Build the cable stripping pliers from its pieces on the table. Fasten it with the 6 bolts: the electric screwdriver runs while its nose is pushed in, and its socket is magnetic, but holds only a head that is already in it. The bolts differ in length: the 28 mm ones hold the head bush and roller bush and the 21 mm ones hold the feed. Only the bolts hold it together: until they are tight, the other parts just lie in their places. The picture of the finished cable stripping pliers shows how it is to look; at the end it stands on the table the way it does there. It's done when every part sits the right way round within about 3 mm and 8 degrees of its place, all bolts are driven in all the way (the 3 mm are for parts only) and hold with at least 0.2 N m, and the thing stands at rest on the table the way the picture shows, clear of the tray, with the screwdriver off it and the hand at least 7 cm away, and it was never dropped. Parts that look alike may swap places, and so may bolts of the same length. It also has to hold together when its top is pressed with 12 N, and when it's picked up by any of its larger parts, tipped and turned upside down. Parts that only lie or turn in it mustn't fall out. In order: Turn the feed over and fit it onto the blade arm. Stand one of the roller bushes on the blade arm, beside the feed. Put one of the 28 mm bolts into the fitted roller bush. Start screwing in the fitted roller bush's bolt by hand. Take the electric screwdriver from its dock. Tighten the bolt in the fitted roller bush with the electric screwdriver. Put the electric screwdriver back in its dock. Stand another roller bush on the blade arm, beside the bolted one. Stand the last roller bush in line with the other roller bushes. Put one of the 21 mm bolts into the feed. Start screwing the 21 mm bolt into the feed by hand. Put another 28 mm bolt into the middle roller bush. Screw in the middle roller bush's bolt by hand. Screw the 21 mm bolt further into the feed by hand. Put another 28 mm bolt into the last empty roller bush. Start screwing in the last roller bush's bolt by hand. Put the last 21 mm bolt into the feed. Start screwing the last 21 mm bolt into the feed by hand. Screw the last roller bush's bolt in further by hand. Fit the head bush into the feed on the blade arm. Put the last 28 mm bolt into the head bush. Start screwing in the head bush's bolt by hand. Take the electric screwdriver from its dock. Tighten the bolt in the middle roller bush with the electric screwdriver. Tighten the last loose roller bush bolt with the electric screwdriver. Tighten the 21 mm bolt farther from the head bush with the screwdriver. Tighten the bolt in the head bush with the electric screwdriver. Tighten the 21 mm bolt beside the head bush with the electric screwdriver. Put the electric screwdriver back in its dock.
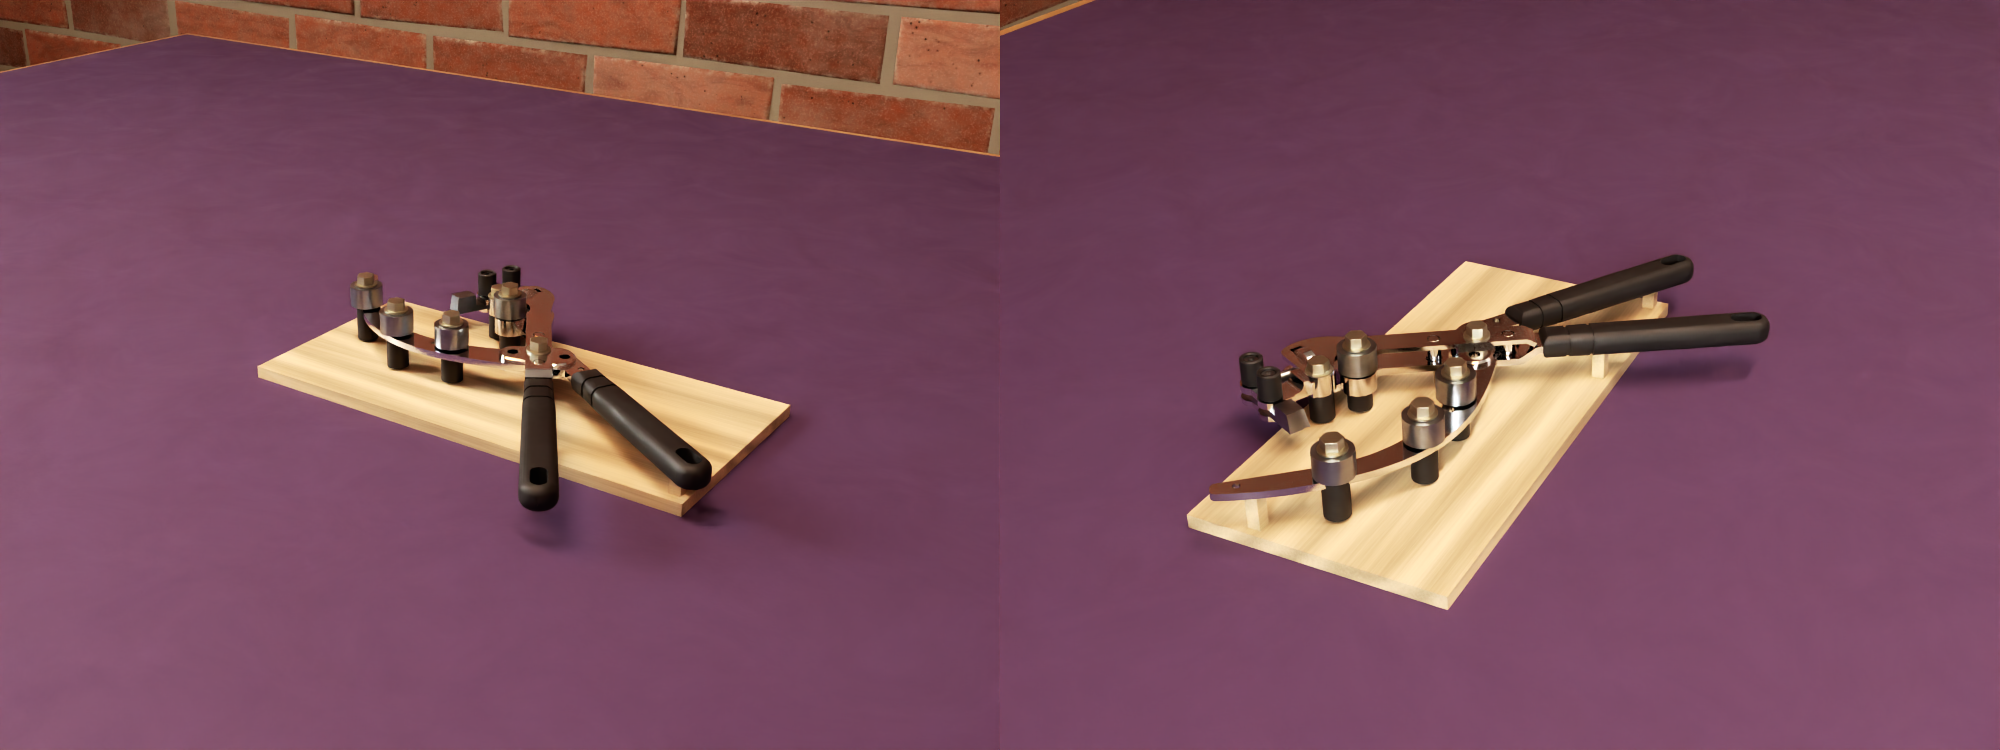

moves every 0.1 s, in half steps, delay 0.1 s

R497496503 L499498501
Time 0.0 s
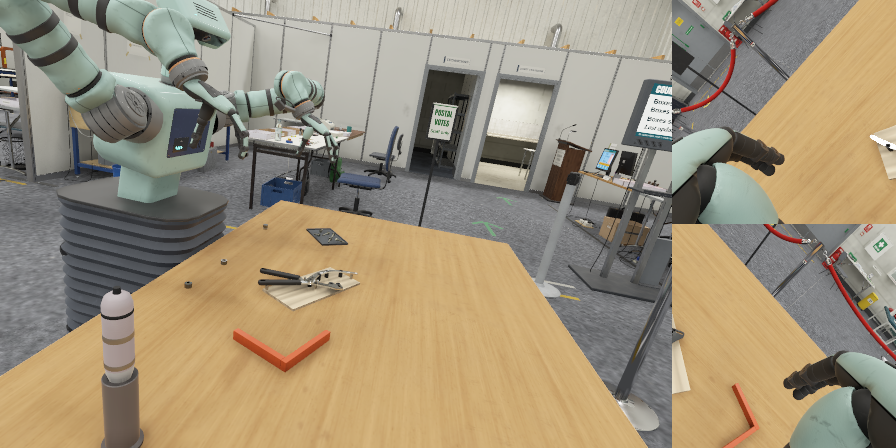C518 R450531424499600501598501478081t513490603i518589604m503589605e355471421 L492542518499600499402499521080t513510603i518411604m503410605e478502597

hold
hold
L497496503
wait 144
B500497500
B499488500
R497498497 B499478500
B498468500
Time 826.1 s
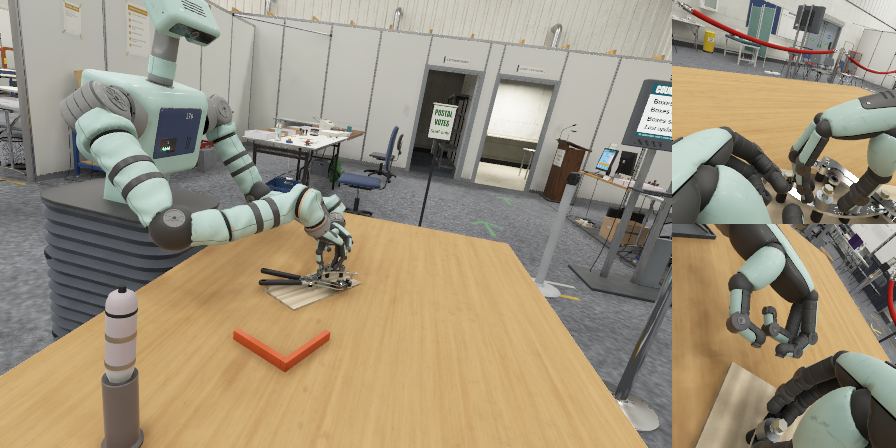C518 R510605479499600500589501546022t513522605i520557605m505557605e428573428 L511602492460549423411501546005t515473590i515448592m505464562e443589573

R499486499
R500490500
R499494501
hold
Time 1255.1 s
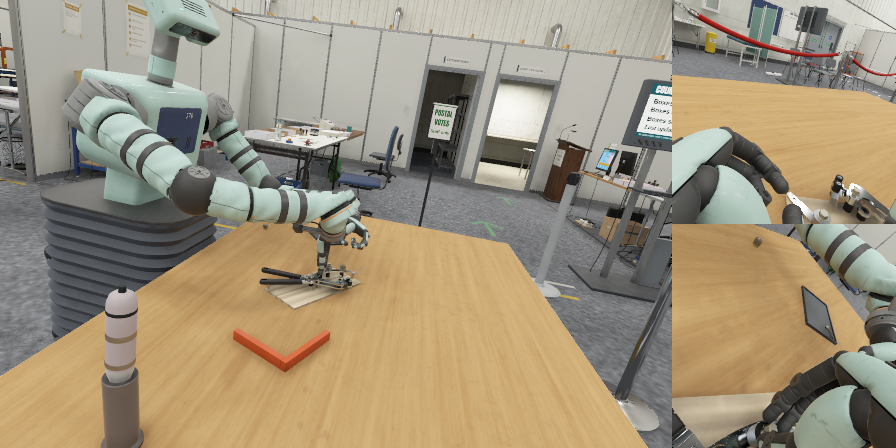C518 R506603475499600499505501600006t513530604i520549605m505549605e440552424 L523598496460549423411501546004t514473591i515448592m505464562e452582571

R497498500500518500500
R497496500500538500500i500498499
R497498500500564500500i500498499
R497498500500584500500
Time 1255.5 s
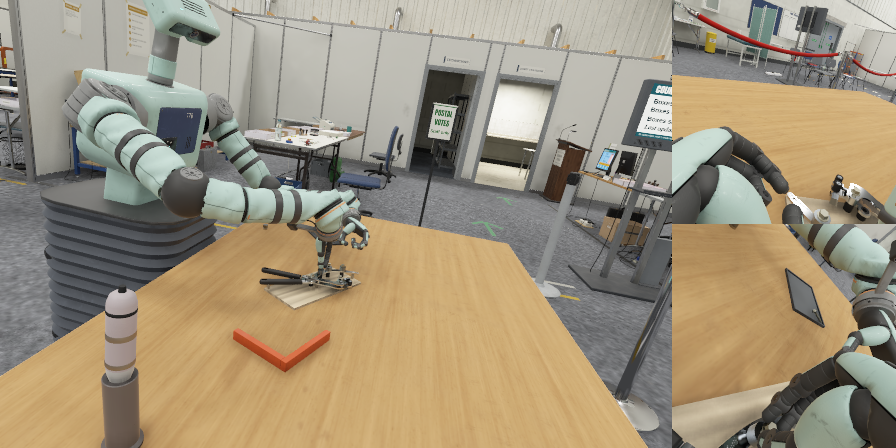C518 R506603474499600499526502597004t513531604i520548605m505548605e438552421 L523598496460549423411501546004t514473591i515448592m505464562e452582571

R497498500500592500500m500499500
R496498502500594500500
R496498504501594499500
R497498503501594499500
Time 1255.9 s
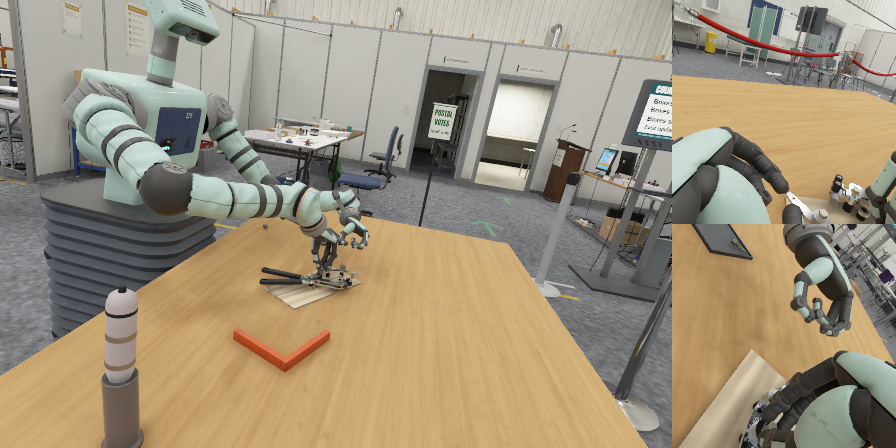C518 R505603474498600500587502549003t513531604i520548605m505547605e432549412 L523598496460549423411501546004t514473591i515448592m505464562e452582571

R497498503500594500500
R499498504499596499500
R500498503499596499500
R499498501497594500500e529522565
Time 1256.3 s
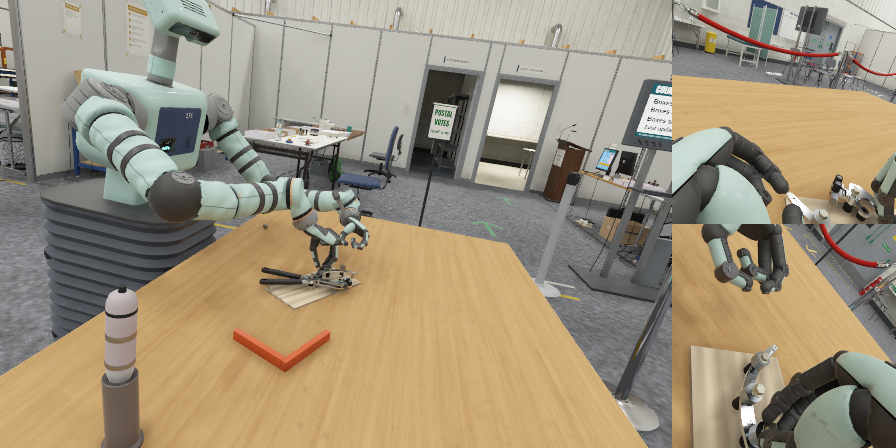C518 R505603474499600502598501479003t512531604i520547605m505547605e435555420 L523598496460549423411501546004t514473591i515448592m505464562e452582571

R497498503497576500500
R499496501497554500500
R497498500499532501500
hold
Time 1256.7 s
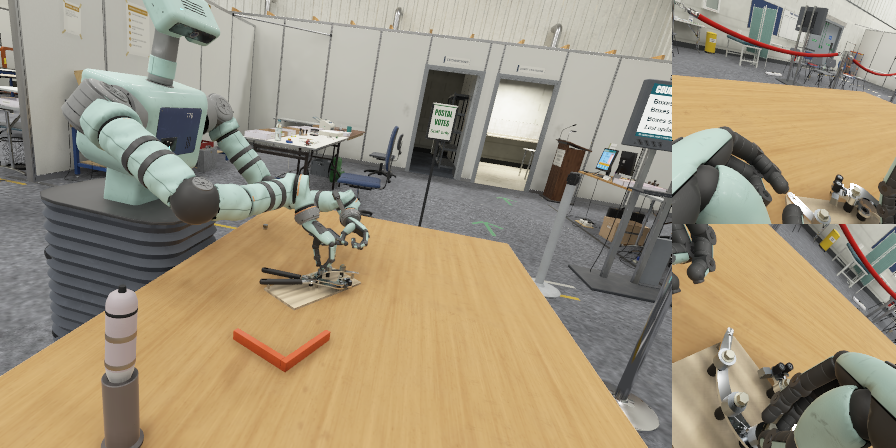C518 R504603474500600502581501441003t513531604i520547605m505548605e439558428 L523598496460549423411501546004t514473591i515448592m505464562e452582571

R497498500
hold
Rt500503499
hold
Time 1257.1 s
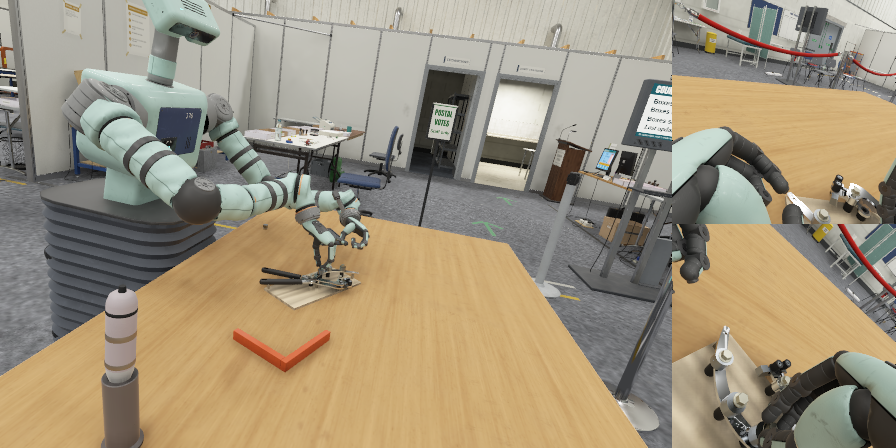C518 R504603474499600502579501439002t513533604i520547605m505547605e439558430 L523598496460549423411501546004t514473591i515448592m505464562e452582571

Rt500501500
Rt500497501i500502501m500502500
Rt500494501i500505500m500504500
Rt500493501m500505501
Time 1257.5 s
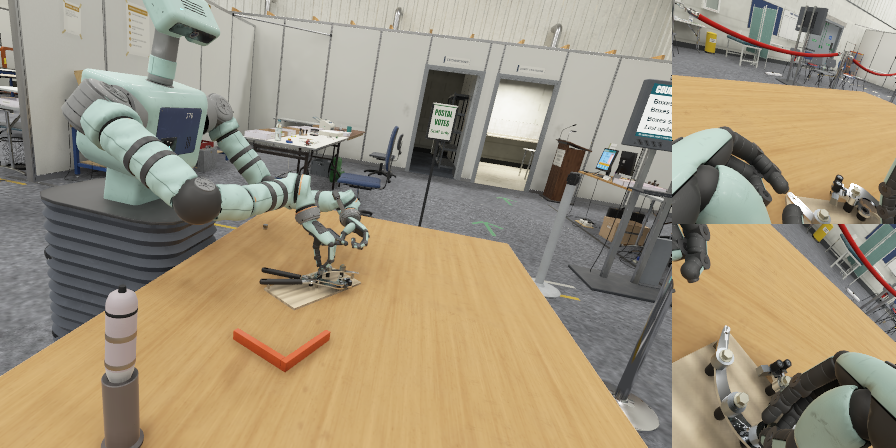C518 R504603474499600501579501439003t513532604i520547605m505548605e439558430 L523598496460549423411501546004t514473591i515448592m505464562e452582571

Ri500504500m500504500
R497496500m500502500
R497496500500490500500t500499500
R497496500500470500500
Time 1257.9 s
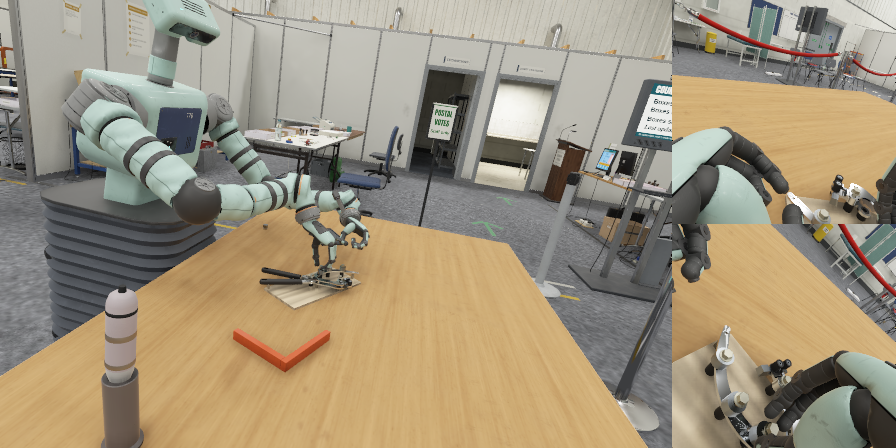C518 R504603474499600501581502441013t513526605i520552605m505552605e439558429 L523598496460549423411501546004t514473591i515448592m505464562e452582571

R499498499500446500500
R499498499500424500500
R496496499500410500500e477472440
R497496497501404499500
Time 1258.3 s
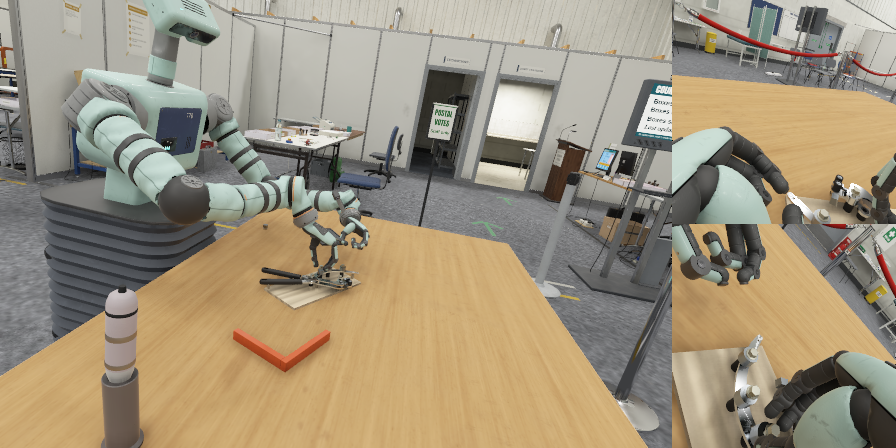C518 R505603474498600500600502491013t513526604i520552605m505552605e435554418 L523598496460549423411501546004t514473591i515448592m505464562e452582571

R499496499503404500500
R499496499501406501500
R500494497503406500500
R501494499503406500500
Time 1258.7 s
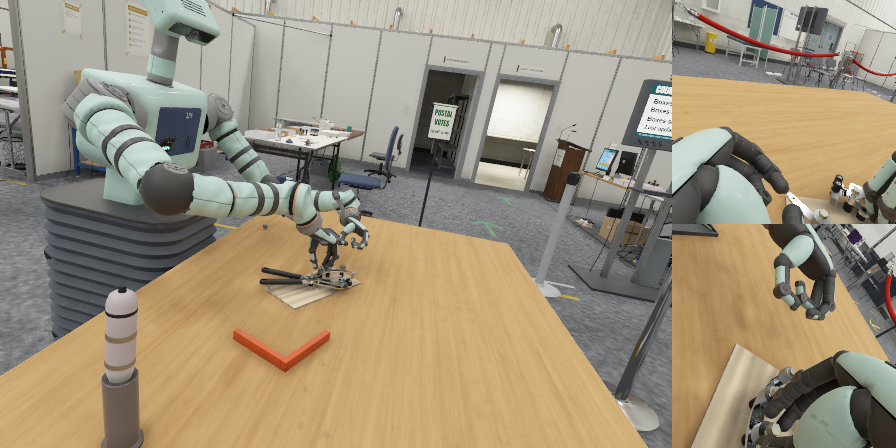C518 R505603474498600499580502560013t513526604i520552605m505552605e433548411 L523598496460549423411501546004t514473591i515448592m505464562e452582571

R501494499503406500500
R499494501503406500500
R497494503503416500500
R497496503500434500500
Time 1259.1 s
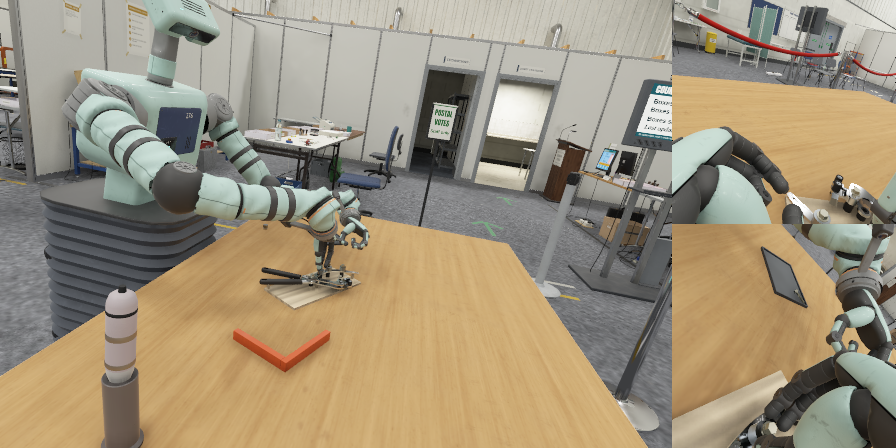C518 R506603474499600499524501597013t513526604i520552605m505552605e437550419 L523598496460549423411501546004t514473591i515448592m505464562e452582571

R497496503500458500500
R499496501500482500500
hold
hold
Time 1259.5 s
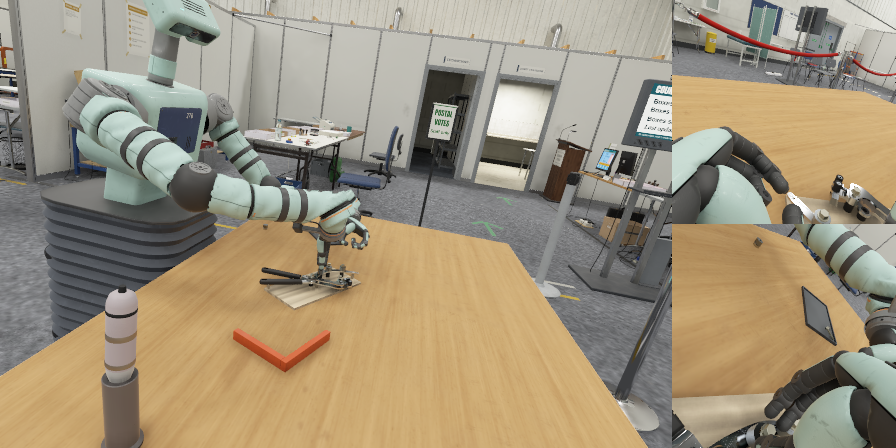C518 R506603475500600499504501600013t513526604i520552605m505552605e440550424 L523598496460549423411501546004t514473591i515448592m505464562e452582571

Rt500505500i500495500m500495500
hold
Rt500505500
Rt500504499i500499499m500499499
hold
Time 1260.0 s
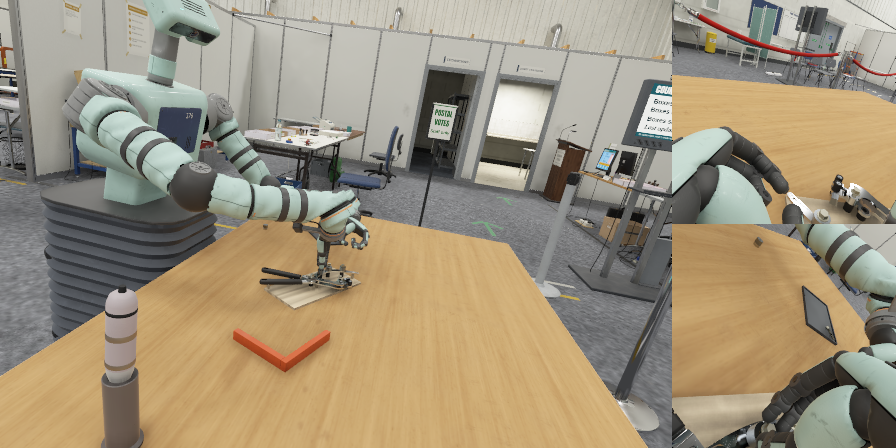C518 R506603475500600499504501600006t513530605i520548605m505548605e440550424 L523598496460549423411501546004t514473591i515448592m505464562e452582571

Rt500505499i500498500m500499500
R496496502500512500500
R496496502500530500500
R497498500500554500500
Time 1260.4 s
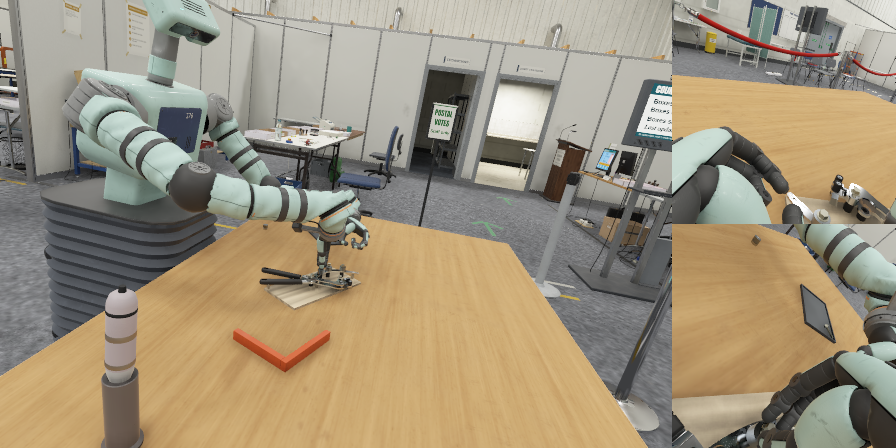C518 R506603475500600499512501599003t512531605i520547605m505547605e439550421 L523598496460549423411501546004t514473591i515448592m505464562e452582571

R497500500500578500500
R497498500500590500500t501502499i499500500
R496498502500592500500
R494498503500592500500t501501500
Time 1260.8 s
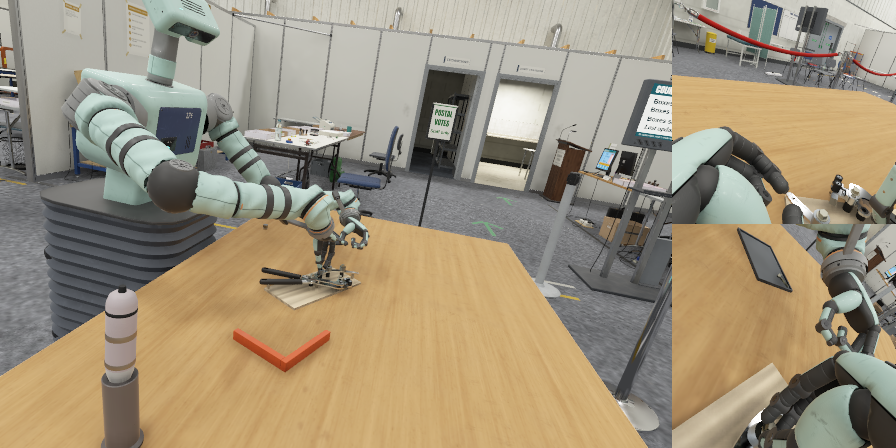C518 R506603474498600499566502575003t512532604i520547605m505547605e434546412 L523598496460549423411501546004t514473591i515448592m505464562e452582571

R497500503501594499500t501502499
R497500503500594497500t501503499i500499499
R499500501499594499500t501504499i500498499m500498499
R499500501499596501500
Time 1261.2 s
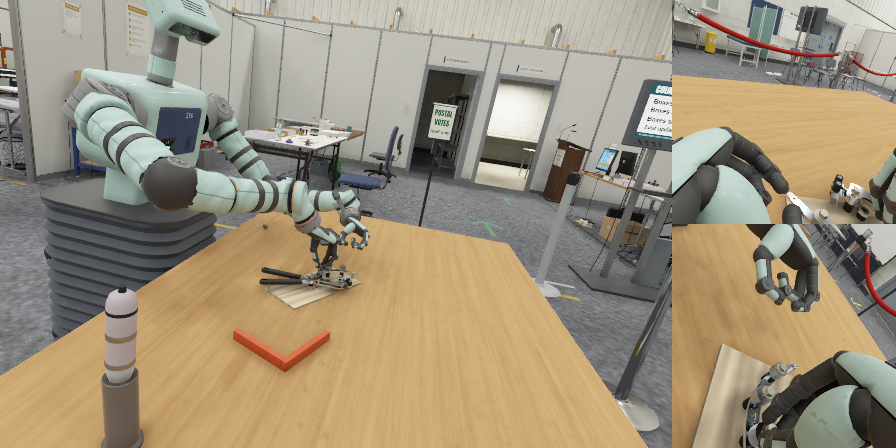C518 R505603474499600501597501523003t512532604i519547605m505547605e434547413 L523598496460549423411501546004t514473591i515448592m505464562e452582571

R497500503499596501500
R497498503497584500500
R499498501497564500500
R500498500497542500500
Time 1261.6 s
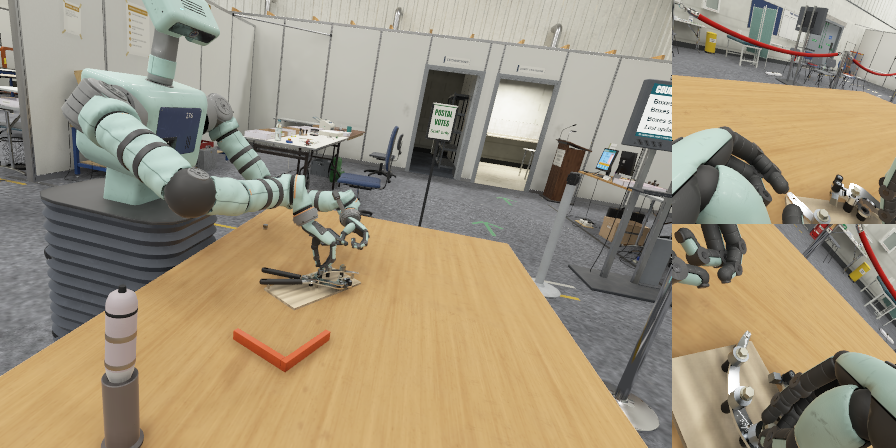C518 R504603474499600502586502450001t513533604i520547605m505547605e440554426 L523598496460549423411501546004t514473591i515448592m505464562e452582571

R499498501497518500500
hold
hold
hold
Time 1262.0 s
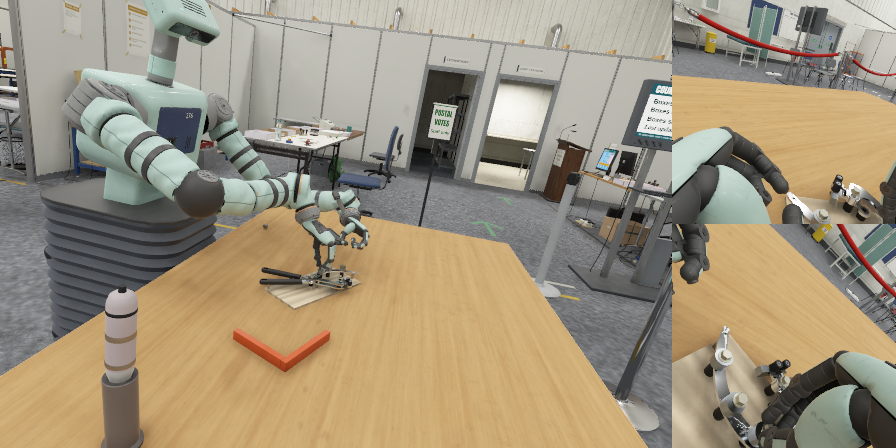C518 R504603474500600501579501439001t512533604i520546605m505547604e441554429 L523598496460549423411501546004t514473591i515448592m505464562e452582571

Rm500499500
Rt501501499i499500500m501500500
Rt500497500i500503500m500503500
Rt500495500i500505500m500505500
Rt500494500i501505500m500505500
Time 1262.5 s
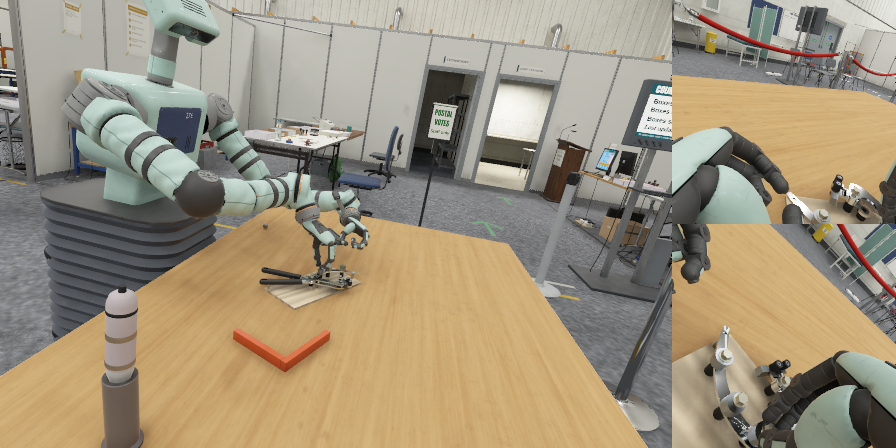C518 R504603474499600501579501439006t512530604i520549605m505549604e441554429 L523598496460549423411501546004t514473591i515448592m505464562e452582571

Rt500496500m500504501
R497498500500498500500
R497498500500482500500
R497496500500462500500
